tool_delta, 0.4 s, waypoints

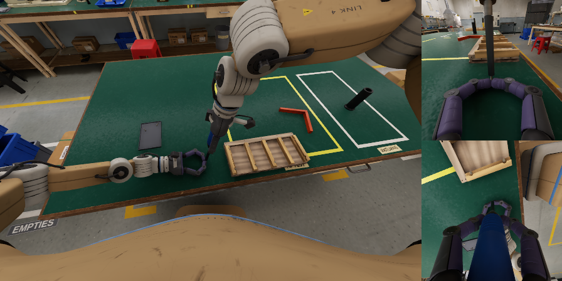R 6 391 242, -19 98 -2, -17 -5 -98, 24, tips 0 -20 146, 0 21 147. L -16 522 237, 97 19 17, 17 -1 -99, 0, tips 0 7 129, 0 -7 130. Base. Head 0 57. Camera 531, 0 84 54, 100 0 0

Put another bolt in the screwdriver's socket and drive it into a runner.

R496500474500500500485t500527487i500461478 L500500500500500500501t500497499i500506497
